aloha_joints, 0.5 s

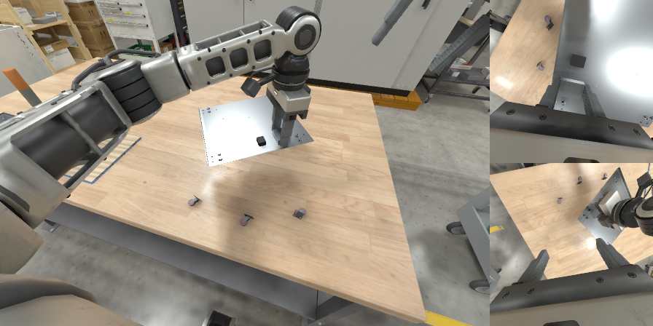R joints 115 28 -88 68 -64 96 -133, 517 -116 397, 5 30 -95, 2 95 30, 91. L joints 84 16 -73 77 80 -103 0, 505 59 202, 0 0 -100, 85 53 0, 43. Torso joints 382. Base. Head 18 46. Camera 117 24 496, 66 21 -72, 30 -95 0
[1.460, 0.286, -1.276, 1.337, 1.401, -1.798, -0.002, 0.39, 2.002, 0.491, -1.537, 1.180, -1.110, 1.682, -2.323, 0.82, 0.382, 0.000, 0.000, 0.000, 0.307, 0.803]

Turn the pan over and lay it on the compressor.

[1.484, 0.327, -1.300, 1.365, 1.426, -1.794, 0.283, 0.30, 1.803, 0.632, -1.465, 1.392, -1.064, 1.274, -2.292, 0.63, 0.379, 0.000, 0.000, 0.000, 0.308, 0.803]
